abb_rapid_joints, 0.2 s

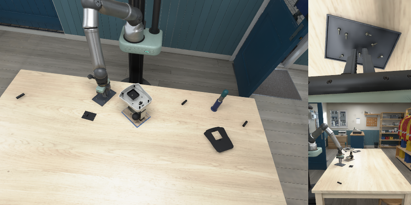R joints 37 53 25 109 -47 29 -57, 498 -141 789, -1 -1 -100, -98 19 1, 10. Torso joints 566. Base. Camera 1219 159 1788, -57 4 -82, -7 99 9
MoveAbsJ [37.0,53.3,25.2,108.9,-46.6,29.3,-57.0], vmax, fine, tool0;
g_MoveTo 10.5;
Set_torso [566.2];
Set_base [0.0,0.0,0.0];

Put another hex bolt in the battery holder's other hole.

MoveAbsJ [36.2,54.5,24.1,108.4,-47.3,28.2,-56.3], vmax, fine, tool0;
Set_base [0.0,-0.3,0.0];
